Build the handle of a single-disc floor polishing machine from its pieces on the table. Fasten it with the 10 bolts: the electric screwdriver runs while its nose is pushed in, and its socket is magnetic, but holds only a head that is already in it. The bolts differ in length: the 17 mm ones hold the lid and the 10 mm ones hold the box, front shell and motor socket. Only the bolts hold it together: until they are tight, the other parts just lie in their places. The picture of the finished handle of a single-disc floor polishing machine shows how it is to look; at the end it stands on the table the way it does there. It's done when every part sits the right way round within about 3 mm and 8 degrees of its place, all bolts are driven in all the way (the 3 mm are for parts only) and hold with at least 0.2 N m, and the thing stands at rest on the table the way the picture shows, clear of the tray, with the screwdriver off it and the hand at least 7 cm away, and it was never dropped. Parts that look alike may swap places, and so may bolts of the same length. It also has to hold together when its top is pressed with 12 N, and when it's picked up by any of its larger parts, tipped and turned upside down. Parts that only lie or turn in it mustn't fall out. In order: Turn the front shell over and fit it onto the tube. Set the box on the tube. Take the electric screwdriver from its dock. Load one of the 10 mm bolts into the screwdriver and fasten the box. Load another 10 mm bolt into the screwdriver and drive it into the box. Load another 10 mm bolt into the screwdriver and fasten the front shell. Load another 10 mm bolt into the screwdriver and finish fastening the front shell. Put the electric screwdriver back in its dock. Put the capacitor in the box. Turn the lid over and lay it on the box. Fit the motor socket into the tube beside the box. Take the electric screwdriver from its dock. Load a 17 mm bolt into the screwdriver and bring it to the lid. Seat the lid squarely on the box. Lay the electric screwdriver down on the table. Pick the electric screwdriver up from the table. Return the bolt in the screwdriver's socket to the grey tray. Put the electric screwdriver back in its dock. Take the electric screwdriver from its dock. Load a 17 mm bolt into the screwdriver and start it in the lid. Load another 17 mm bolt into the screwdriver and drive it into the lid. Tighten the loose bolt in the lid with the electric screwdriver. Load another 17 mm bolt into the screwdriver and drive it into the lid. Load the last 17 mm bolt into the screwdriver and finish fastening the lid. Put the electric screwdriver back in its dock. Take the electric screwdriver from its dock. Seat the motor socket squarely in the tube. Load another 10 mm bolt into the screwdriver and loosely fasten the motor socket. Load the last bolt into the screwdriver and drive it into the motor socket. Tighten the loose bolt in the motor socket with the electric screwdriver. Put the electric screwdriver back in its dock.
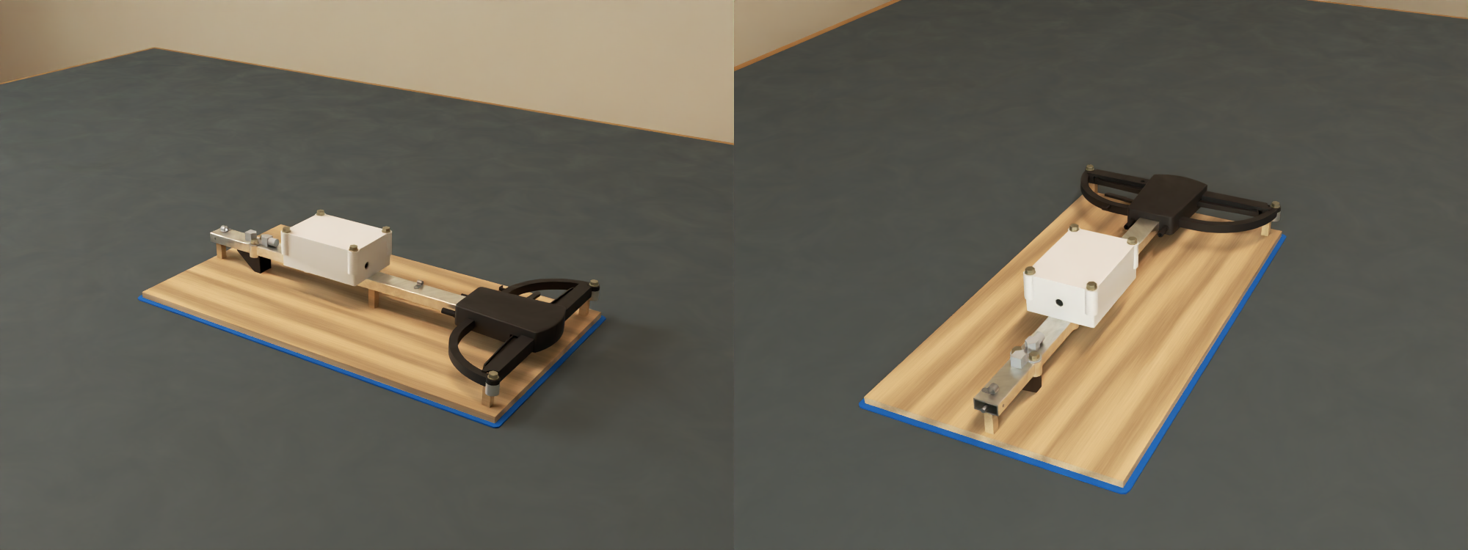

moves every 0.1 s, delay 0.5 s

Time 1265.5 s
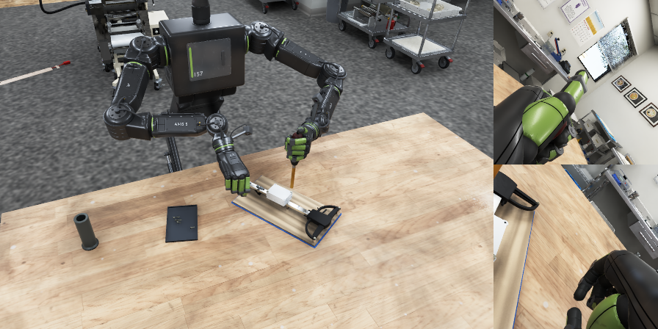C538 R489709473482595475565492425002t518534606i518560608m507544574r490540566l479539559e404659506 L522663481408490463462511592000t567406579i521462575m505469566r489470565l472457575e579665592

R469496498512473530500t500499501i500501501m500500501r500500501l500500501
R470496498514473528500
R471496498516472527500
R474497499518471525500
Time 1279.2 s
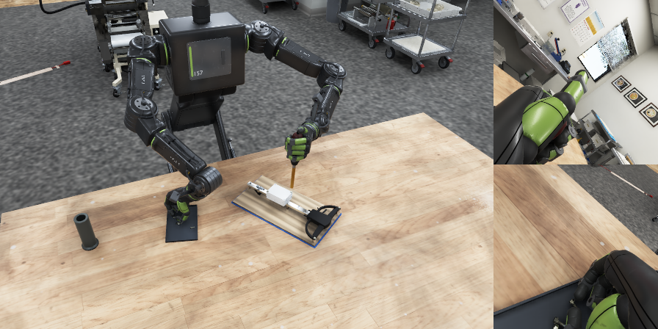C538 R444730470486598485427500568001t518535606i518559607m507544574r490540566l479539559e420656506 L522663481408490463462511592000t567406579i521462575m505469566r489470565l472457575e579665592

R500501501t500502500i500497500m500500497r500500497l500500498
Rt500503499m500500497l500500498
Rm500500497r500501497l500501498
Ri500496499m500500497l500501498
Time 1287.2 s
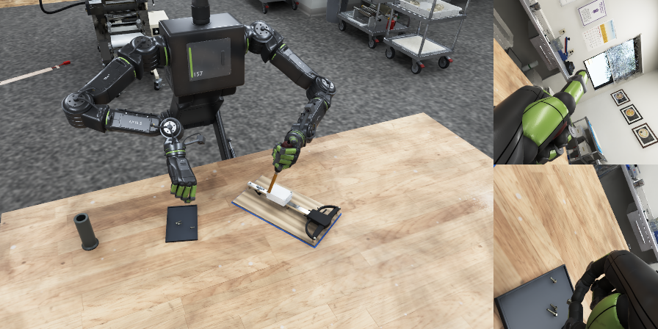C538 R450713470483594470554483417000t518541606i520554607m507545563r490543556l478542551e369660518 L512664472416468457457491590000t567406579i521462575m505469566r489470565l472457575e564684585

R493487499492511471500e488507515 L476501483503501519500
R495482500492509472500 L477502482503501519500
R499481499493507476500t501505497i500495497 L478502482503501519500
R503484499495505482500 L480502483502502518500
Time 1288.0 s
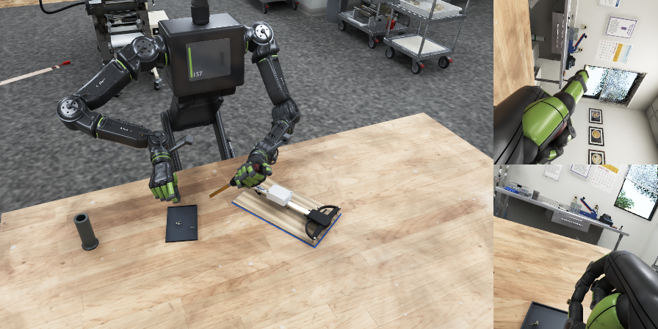C538 R448708466541574447489447416000t518541606i520554607m507545563r490543556l478542551e358670530 L494665455445432452472460587000t567406579i521462575m505469566r489470565l472457575e532694570

hold
R500498502
hold
L500498501
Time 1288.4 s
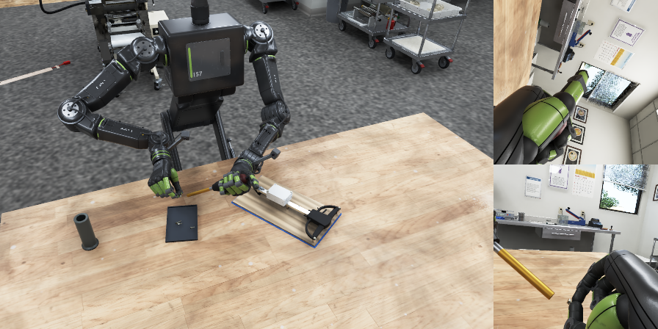C538 R451703464550566443478446419000t518541606i519554607m507545563r490543556l478542551e360672530 L487666449457424452482455588000t567406579i521462575m505469566r489470565l472457575e527690565

hold
hold
hold
L500497502500500501500
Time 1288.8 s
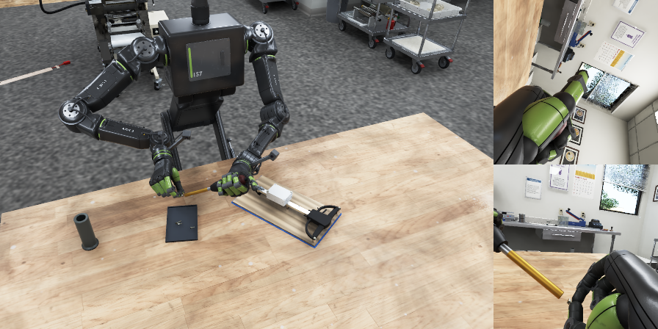C538 R451703465549566443478446419000t518541606i519554607m507545563r490543556l478542551e360672530 L488666449457424451482455587000t567406579i521462575m505469566r489470565l472457575e526690565

hold
hold
hold
hold
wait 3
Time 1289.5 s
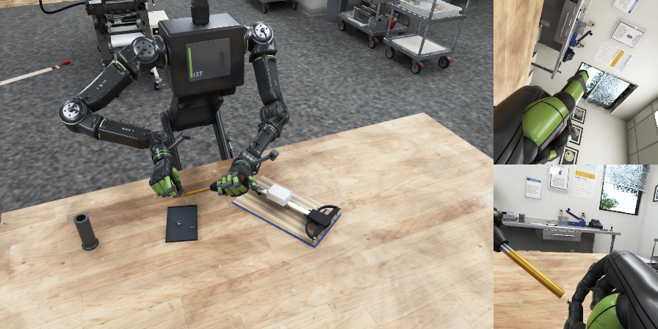C538 R451703465549566443478446419000t518541606i519554607m507545563r490543556l478542551e360672530 L487666449458423452482455587000t567406579i521462575m505469566r489470565l472457575e526690565

Rt500505497
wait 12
R501498501
R503497500
R506495499500501500500
R506495500
R504496501 L501498501
hold
R501497501
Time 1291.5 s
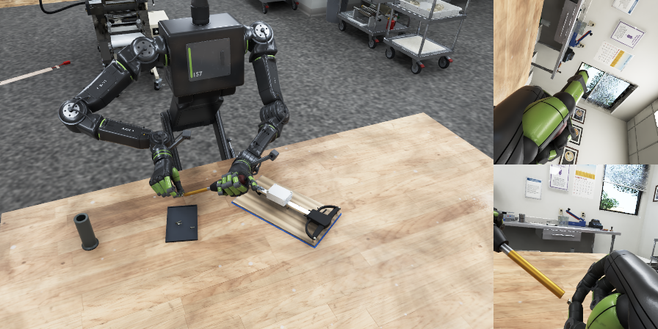C538 R451703464549566443478446419000t518541606i519554607m507545563r490543556l478542551e360672530 L487666449458423452482455587000t567406579i521462575m505469566r489470565l472457575e526690565

R501497500
R500497499
R500498499
R499498499
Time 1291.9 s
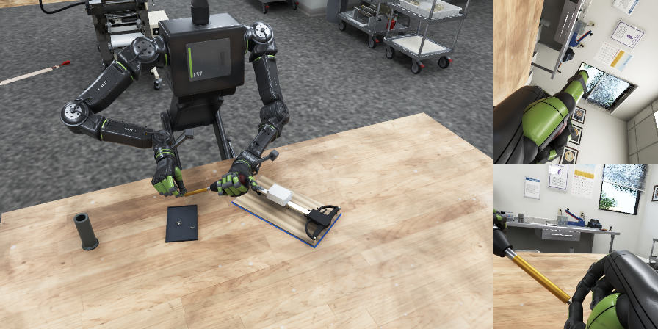C538 R453702464549566443477446419000t518541606i519554607m507545563r490543556l478542551e362672529 L488666449458423452482455587000t567406579i521462575m505469566r489470565l472457575e526690565

Li501500496
hold
hold
hold
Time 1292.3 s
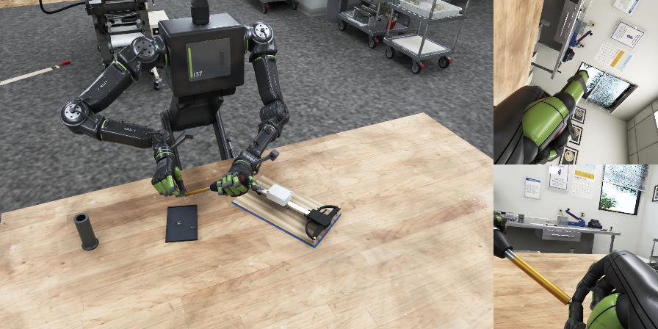C538 R453701463549566443477446419000t518541606i519554607m507545563r490543556l478542551e362672529 L488666449458423452482455587000t567406579i521462575m505469566r489470565l472457575e526690565

hold
hold
R501498500
R501498500506498498500
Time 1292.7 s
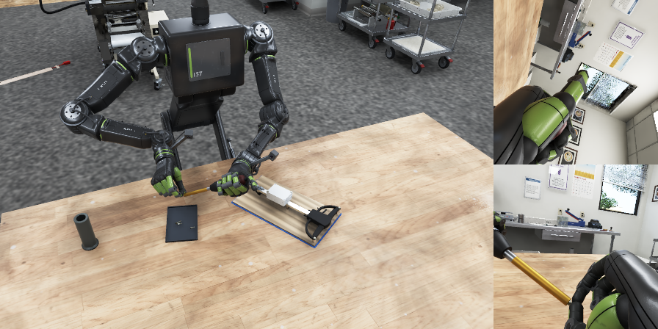C538 R453701463549566443477446419000t518541606i519554607m507545563r490543556l478542551e361672529 L488666449458423452482455587000t567406579i522462575m505469566r489470565l472457575e526690565

R501498500513495496500
R501498500517494495500
R501498500518494495500
R501498501518493495500e494480497
R501498501518493496500 L500499501501501500500
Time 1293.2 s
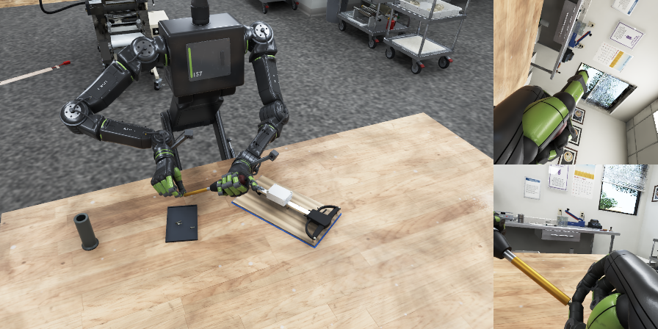C538 R453701463549566443478447418000t518541606i519554607m507545563r490543556l478542551e361671528 L488666449459423452482455587000t567406579i522462575m505469566r489470565l472457575e526690565

R501498501513495497500
L500498502
hold
hold
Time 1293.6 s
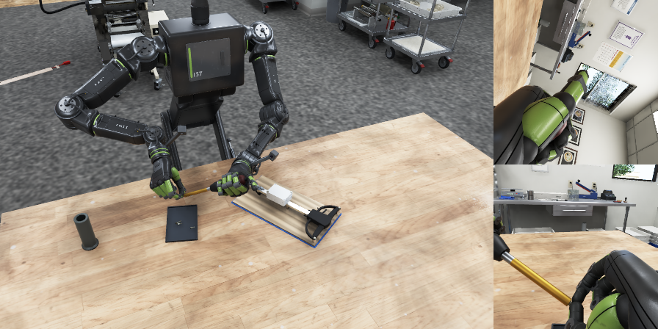C538 R453702463559574469483474405000t518541606i519554607m507545563r490543556l478542551e358664528 L488666449458423452482455587000t567406579i522462575m505469565r489470565l472457575e526690565

R500498501
R501498501497503501500i501496498
R501499503493509502500
R502499504488513503500t501504498 Li500500496
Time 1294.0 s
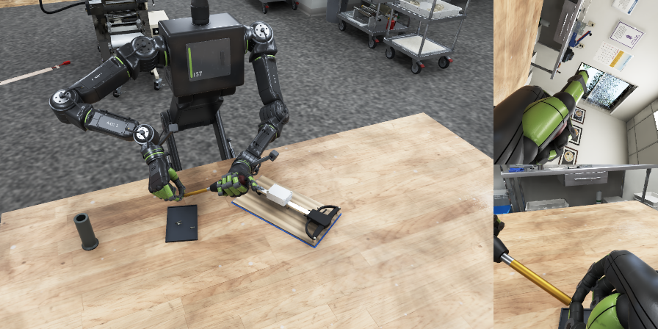C538 R454702464563575480487485402000t518541606i519554607m507545563r490543556l478542551e357661527 L487666449458423452482455587000t567406579i522462575m505469565r489470565l472457575e526690565

R502499504486516503500 Lm500498495
R503499504485516503500
R503499503486514502500
R501500503489510501500i500497498
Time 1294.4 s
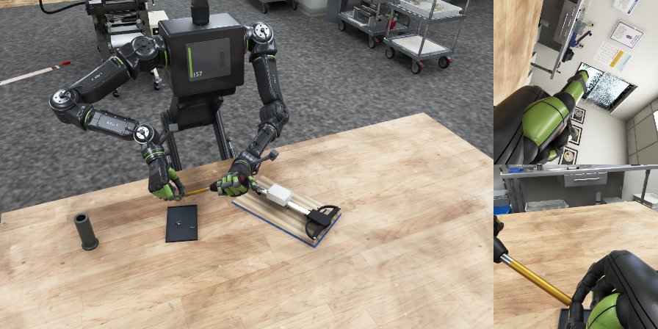C538 R453702464561575476484482403000t518541605i519554607m507545563r490543556l478542551e358663527 L487666449458423452482455587000t567406579i522462575m505469565r489470565l472457575e526690565

R499500503494505501500e507506498
R498501503
R497500502
R497501502
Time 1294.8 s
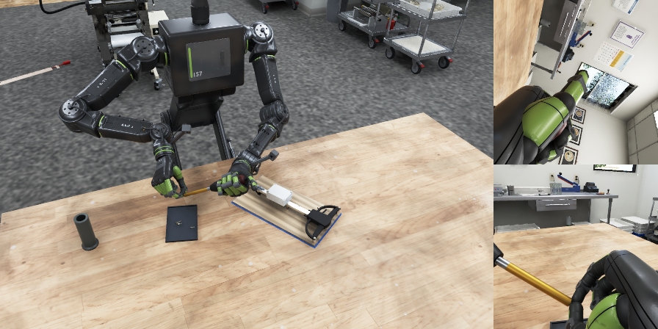C538 R454701464550570449465463414000t518541606i519553607m507545563r490543556l478542551e365673526 L488666449458423452482455587000t567406579i522462574m505469565r489470565l472457575e526690565

hold
hold
hold
hold
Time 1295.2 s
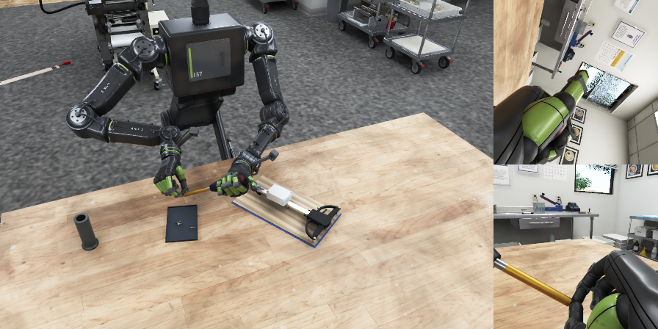C538 R453702464546567441460457420000t518541606i519554607m507545563r490543556l478542551e366674526 L487666449458423452482455587000t567406579i522462574m505469565r489470565l472457575e526691565

hold
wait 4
Rt499504498
hold
hold
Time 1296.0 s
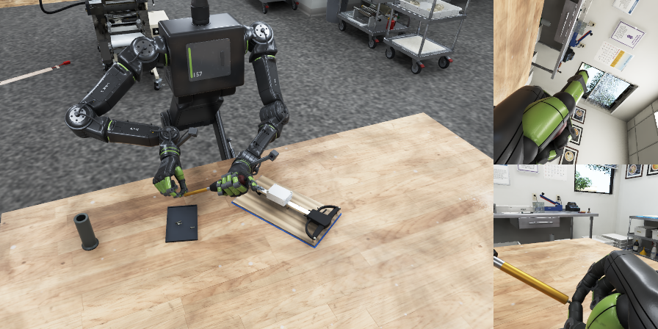C538 R452702464546567441460457419000t518541606i519554607m507545563r490543556l478542551e366674526 L487666449458423452482455587000t567406579i522462574m505469565r489470565l472457575e526691565

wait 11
L501498501
hold
hold
hold
hold
hold
hold
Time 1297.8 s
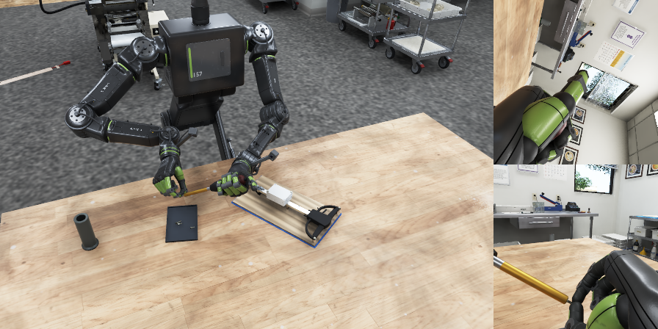C538 R452702464546567441460457419000t518541606i519554607m507545563r490543556l478542551e366674526 L487666449458423452482455587000t567406579i522462574m505469565r489470565l472457575e526690565

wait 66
Rt500502499i500498499
Rt500501500i500499500 L501496502
R500500501t500498500i500502500 L502495501e505495498
Rt500496500i500504500 L504496501
R499500502t500496500 L506496501
Rt500497500m500500501 L507496502500500499500
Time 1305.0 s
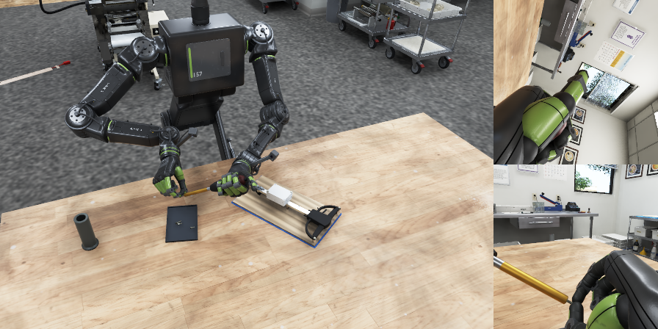C538 R452702464546567441460457419000t518541606i519554607m507545563r490543556l478542551e366674526 L487666449458423452482455587000t567406579i522462574m505469565r489470565l472457575e526690565

Rt500498500i499501500m500499505r500498504l501498503 L509494504500499495500
R501499501t500498500i499501500m500500506r500499503l501498506 L511494508500499490500
R506499501500498502500m500500506r500498507 L515494512499498486500
R515499502500496506500m500500502l500500502 L518494515498498483500
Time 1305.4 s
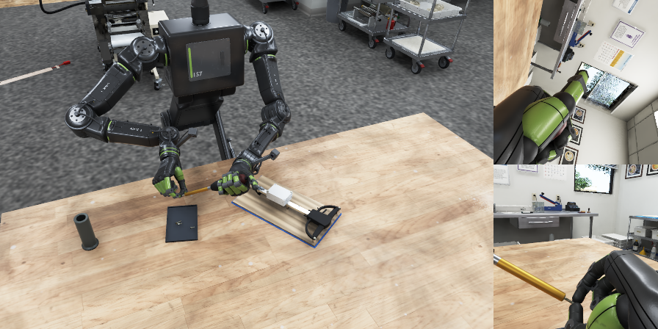C538 R452703464545567441460457419000t518539606i519557608m507545563r490543556l478542551e366674526 L489665449458423452482455587000t567406579i522462574m505469565r489470565l472457575e528689565

R523499502501495509500m499500502r500499505l500500502 L519494516498499481500
R531499501501493511500m499500502r500500502 L519493516498499480500
R535499500502491512500r500500502l500500502e526500484 L519493516497499480500
R536499500502491512500m500500502l500500502 L518493516496500480500
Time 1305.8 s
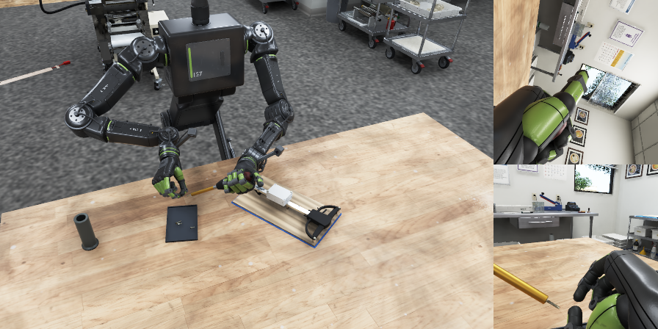C538 R452703464546567441460457419001t517536606i518559608m507544568r490541560l479540555e366674526 L492664451451428451476457587000t567406579i522462574m505469565r489470565l472457575e534691568

R536499500502491512500m500500502 L518493516496500480500
R537500500502490511500m500500502e530495485 L518492517495501480500
R537500501503490511500m500500502 L518492518495502481500
R537499501503490511500 L518492517495502481500
